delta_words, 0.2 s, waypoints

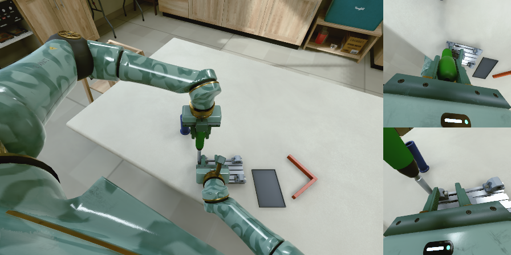R 71 657 357, 0 47 88, 100 0 0, 39. L 29 514 368, 0 100 1, 100 0 0, 36. Base. Camera 718, 0 79 61, 100 0 0

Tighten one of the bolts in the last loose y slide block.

R down 1 tipaway 0 L down 4 close 11 B500500500
